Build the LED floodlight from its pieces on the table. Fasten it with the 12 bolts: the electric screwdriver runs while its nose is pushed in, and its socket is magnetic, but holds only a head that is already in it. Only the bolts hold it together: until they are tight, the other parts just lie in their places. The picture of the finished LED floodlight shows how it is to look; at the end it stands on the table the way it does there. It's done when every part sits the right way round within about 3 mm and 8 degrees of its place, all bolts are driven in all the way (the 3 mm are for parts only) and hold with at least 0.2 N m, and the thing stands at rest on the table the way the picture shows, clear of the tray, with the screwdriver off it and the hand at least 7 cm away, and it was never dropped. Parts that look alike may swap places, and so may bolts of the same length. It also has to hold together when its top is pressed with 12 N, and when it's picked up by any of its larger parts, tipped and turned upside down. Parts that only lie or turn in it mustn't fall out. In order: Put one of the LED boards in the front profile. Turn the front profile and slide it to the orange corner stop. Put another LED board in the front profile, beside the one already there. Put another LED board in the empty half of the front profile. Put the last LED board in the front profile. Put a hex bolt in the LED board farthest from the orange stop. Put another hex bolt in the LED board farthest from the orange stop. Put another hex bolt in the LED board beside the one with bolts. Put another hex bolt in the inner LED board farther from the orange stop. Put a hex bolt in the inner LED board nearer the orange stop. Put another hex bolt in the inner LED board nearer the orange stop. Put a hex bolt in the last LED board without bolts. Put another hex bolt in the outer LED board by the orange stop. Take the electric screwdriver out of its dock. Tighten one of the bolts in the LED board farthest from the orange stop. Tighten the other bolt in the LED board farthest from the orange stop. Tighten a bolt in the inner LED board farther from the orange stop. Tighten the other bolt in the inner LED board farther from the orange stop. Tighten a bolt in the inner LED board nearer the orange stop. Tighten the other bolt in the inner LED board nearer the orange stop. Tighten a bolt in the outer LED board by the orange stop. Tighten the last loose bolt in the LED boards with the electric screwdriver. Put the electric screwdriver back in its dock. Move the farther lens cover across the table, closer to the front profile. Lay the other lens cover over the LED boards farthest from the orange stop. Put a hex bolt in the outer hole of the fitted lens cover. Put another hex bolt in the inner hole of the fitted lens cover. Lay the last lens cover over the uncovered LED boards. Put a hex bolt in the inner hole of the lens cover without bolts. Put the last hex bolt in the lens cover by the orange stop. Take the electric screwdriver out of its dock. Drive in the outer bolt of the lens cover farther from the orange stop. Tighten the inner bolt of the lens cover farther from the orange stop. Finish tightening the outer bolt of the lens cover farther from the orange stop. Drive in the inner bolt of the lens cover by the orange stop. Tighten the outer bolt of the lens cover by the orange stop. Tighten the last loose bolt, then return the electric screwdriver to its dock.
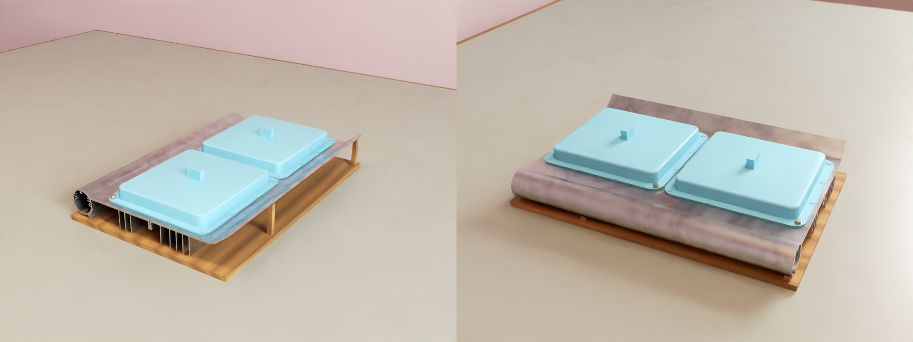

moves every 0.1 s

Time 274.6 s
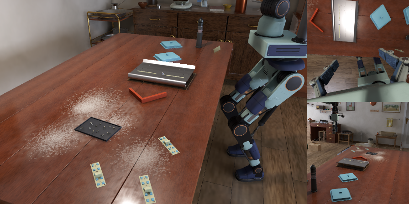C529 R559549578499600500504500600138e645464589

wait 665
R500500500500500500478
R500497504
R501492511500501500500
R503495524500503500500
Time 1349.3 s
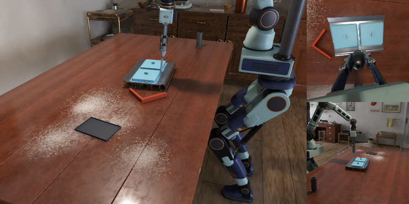C529 R512592554494599511507490599036e591478554

R500501500500498500500
R500501501501491499500
R500501501501484498500
R500500501501481498500
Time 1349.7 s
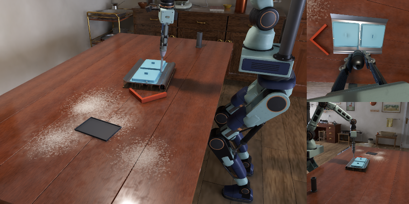C529 R512592554494599511491489599036e591478554

R500500500501483498500
R499500499501490499500
hold
R500500500
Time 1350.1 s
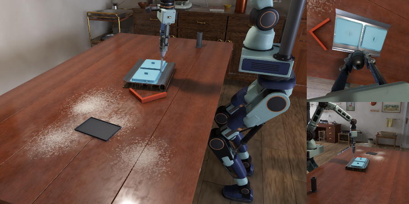C529 R511592554495599512478488597036e590478555

hold
hold
hold
hold
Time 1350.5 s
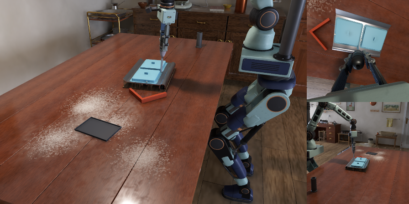C529 R512592554494599511478488597036e590478555

hold
R500500500500498500500
R499501500500492499500
R499501500501485499500
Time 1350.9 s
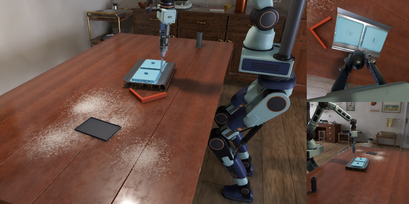C529 R511592554495599511470488595036e590478555

R499501500501481498500
R500500500501481498500
R500500500500481498500
R500500500500482499500
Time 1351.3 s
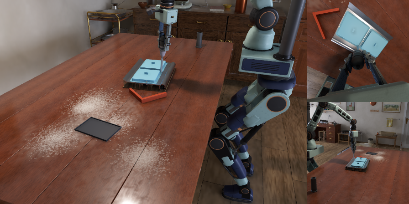C529 R511592554494599512444487582036e590478556

R499501500500489499500
hold
hold
hold
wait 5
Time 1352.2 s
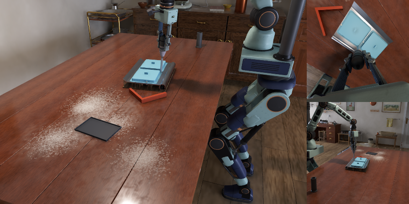C529 R511592554495599512439487578036e590478557

R499500501499494499500
R499500503497487498500
R498500505496483498500
R498500506496482498500
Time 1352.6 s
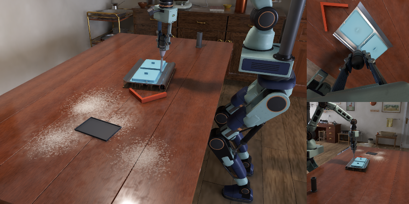C529 R511592556496600508426491567036e590478559

R497501505497482497500
R496500504497482497500
R496500504497482497500
R496500504497482498500
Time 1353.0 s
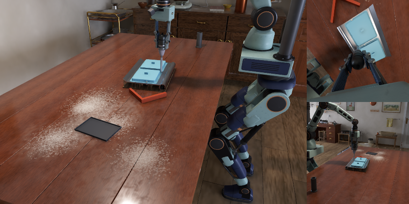C529 R510592558499600503411498545036e587480563

R497501503498487499500
R499501502
hold
hold
